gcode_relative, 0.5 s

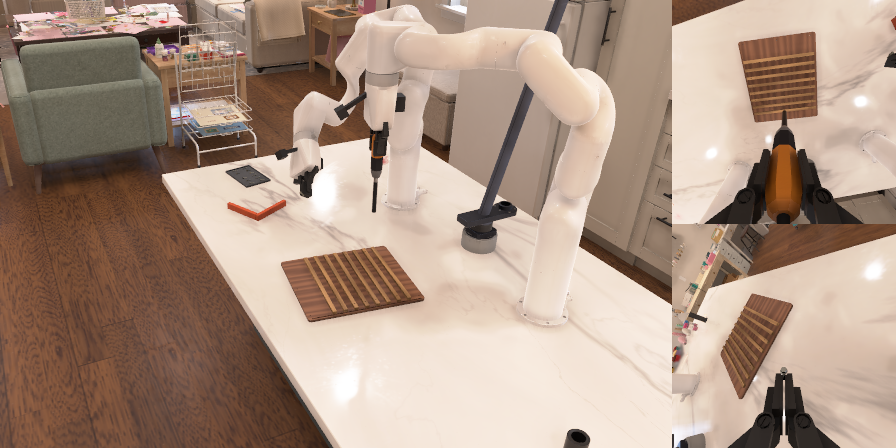R 407 -317 885, 34 74 -58, 39 -67 -63, 2. L 370 10 1146, 0 0 -100, -26 -96 -1, 27. Camera 1141 1253 1740, -41 -77 -49, -89 46 2

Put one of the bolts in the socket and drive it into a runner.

T1 G91 G1 X-5.6 Y33.6 Z0.7 A-2.4 B-12.6 C8.8 S0.4
T2 G91 G1 X0.0 Y0.0 Z0.0 A0.0 B0.0 C0.0 S1.1
